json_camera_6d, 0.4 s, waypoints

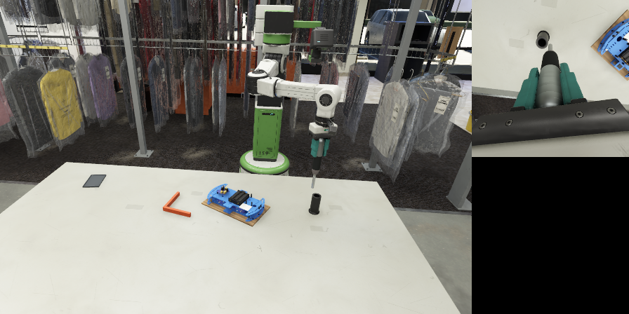R 329 -17 1155, -2 89 46, -97 10 -23, 31. Base. Camera 810, 2 -89 -46
{"arm": {"position": [0.329, -0.017, 1.155], "rotation": [0.251, 0.453, -0.855, -0.968, 0.097, -0.233], "gripper": 0.031}, "base": [0.000, 0.000, 0.000]}

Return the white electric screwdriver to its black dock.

{"arm": {"position": [0.356, -0.011, 1.165], "rotation": [0.338, 0.443, -0.831, -0.941, 0.144, -0.306], "gripper": 0.000}, "base": [0.000, 0.000, 0.000]}
